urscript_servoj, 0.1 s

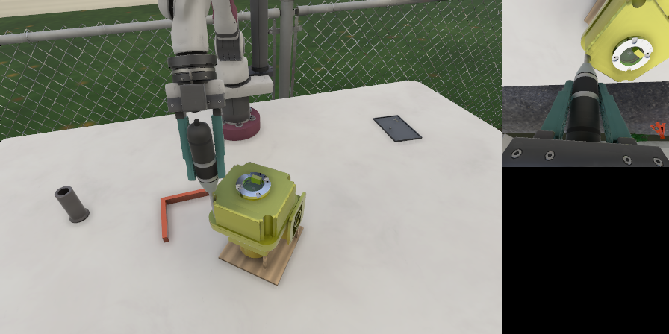R joints 15 26 82 -10 55 -23, 520 -130 264, 41 -5 -91, 16 99 2, 36. Camera 866 -125 561, -74 15 -65, 22 97 -4
servoj([0.2695, 0.4608, 1.4322, -0.1824, 0.9603, -0.4066])
rq_move(141)

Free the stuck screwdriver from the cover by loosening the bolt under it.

servoj([0.2674, 0.4555, 1.4254, -0.1945, 0.9760, -0.4053])
rq_move(255)
